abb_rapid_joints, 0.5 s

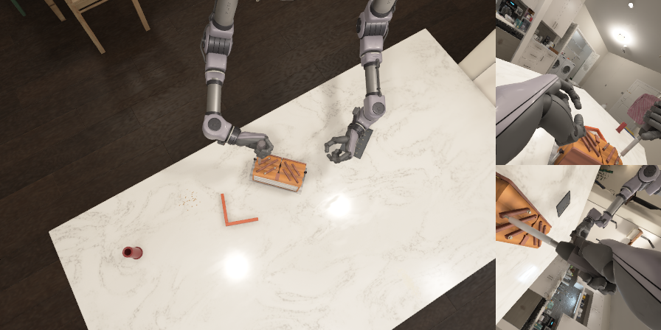R joints 0 15 80 -85 69 -1, 486 -145 266, 85 48 -24, -51 86 -7, 0, tips 64 97 78, 20 33 77, 5 29 63, -10 28 60, -27 40 71. L joints -12 3 93 98 -39 -26, 434 69 198, 25 -94 -22, -96 -22 -17, 1, tips 15 -35 108, 22 -58 110, 5 -44 74, -11 -40 66, -27 -37 59. Torso joints 630. Base. Camera 820 -215 1358, -29 0 -96, 2 100 0
T_ROB_R: MoveAbsJ [-0.4,15.2,79.5,-84.9,68.8,-1.1], vmax, fine, tool0;
T_ROB_R: g_MoveTo 0.0;
T_ROB_R: Set_thumb [63.5,96.9,78.4];
T_ROB_R: Set_index [20.5,33.1,76.7];
T_ROB_R: Set_middle [5.0,29.1,63.0];
T_ROB_R: Set_ring [-10.4,28.5,59.9];
T_ROB_R: Set_little [-27.3,40.1,71.3];
T_ROB_L: MoveAbsJ [-12.1,2.6,92.8,97.7,-38.8,-25.6], vmax, fine, tool0;
T_ROB_L: g_MoveTo 1.3;
T_ROB_L: Set_thumb [15.4,-34.9,108.4];
T_ROB_L: Set_index [21.9,-58.5,109.9];
T_ROB_L: Set_middle [5.0,-43.9,74.1];
T_ROB_L: Set_ring [-11.3,-40.3,65.8];
T_ROB_L: Set_little [-27.0,-37.5,59.4];
Set_torso [630.0];
Set_base [0.0,0.0,0.0];

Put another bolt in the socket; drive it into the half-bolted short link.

T_ROB_R: MoveAbsJ [-0.4,15.3,79.7,-85.1,68.8,-0.7], vmax, fine, tool0;
T_ROB_R: Set_thumb [64.9,95.2,80.2];
T_ROB_R: Set_index [20.5,33.2,71.9];
T_ROB_R: Set_middle [5.0,30.6,59.2];
T_ROB_R: Set_ring [-10.4,29.9,56.8];
T_ROB_R: Set_little [-27.6,40.3,70.0];
T_ROB_L: g_MoveTo 1.6;
T_ROB_L: Set_thumb [15.4,-34.4,108.4];
T_ROB_L: Set_index [21.7,-58.6,109.8];
T_ROB_L: Set_middle [5.0,-43.9,74.2];
T_ROB_L: Set_ring [-11.4,-40.3,65.9];
T_ROB_L: Set_little [-27.3,-37.4,59.5];
